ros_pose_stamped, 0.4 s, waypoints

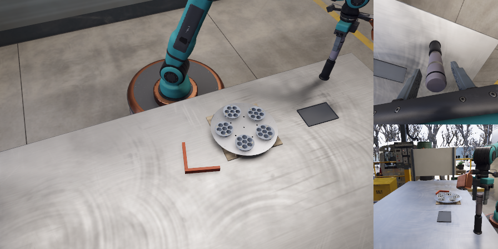R 245 721 191, 3 5 -100, -80 60 0, 60. Base. Camera 1384 87 1046, -63 -1 -78, -2 100 0
pose: {position: {x: 0.2446, y: 0.7207, z: 0.1906}, orientation: {x: -0.449, y: 0.893, z: 0.014, w: 0.025}}
gripper: {position: 0.0604}
base: {forward: 0.0000, left: 0.0000, turn_left: 0.000}

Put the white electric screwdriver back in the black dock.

pose: {position: {x: 0.2445, y: 0.7204, z: 0.2583}, orientation: {x: -0.449, y: 0.893, z: 0.013, w: 0.025}}
base: {forward: 0.0000, left: -0.0001, turn_left: 0.000}
